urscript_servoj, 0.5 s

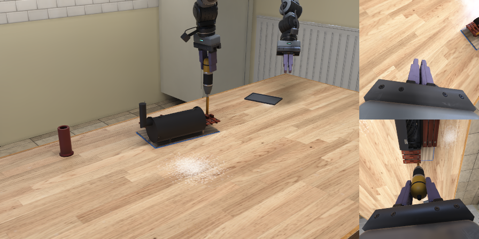R joints 78 35 -120 112 -51 -21 71, 334 -135 238, -1 12 -99, -100 0 0, 35. L joints 33 62 -86 97 -8 -6 -130, 409 250 173, 42 -48 -77, -76 -65 -1, 8. Torso joints 663. Base. Camera 1435 -1183 647, -71 59 -38, 64 77 -1
servoj([1.3532, 0.6034, -2.1017, 1.9610, -0.8960, -0.3629, 1.2423]) # right
rq_move(159) # right
servoj([0.5674, 1.0851, -1.4999, 1.6957, -0.1424, -0.1096, -2.2641]) # left
rq_move(235) # left
set_torso([0.663])
set_base([0.000, 0.000, 0.0000])

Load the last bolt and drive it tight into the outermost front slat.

servoj([1.3489, 0.6014, -2.1025, 1.9647, -0.8970, -0.3750, 1.2462]) # right
rq_move(255) # right
rq_move(231) # left
set_base([0.000, 0.000, 0.0001])
